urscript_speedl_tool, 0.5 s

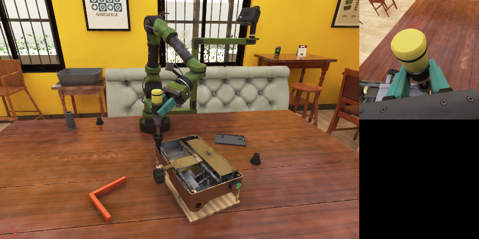R -74 287 702, -66 55 -51, -61 1 79, 37. Camera 535, 0 42 91, 100 -1 0

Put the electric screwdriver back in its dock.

speedl(in_tool([0.076, 0.002, -0.035, -0.01, 0.00, 0.02]), a=5)
rq_move(181)
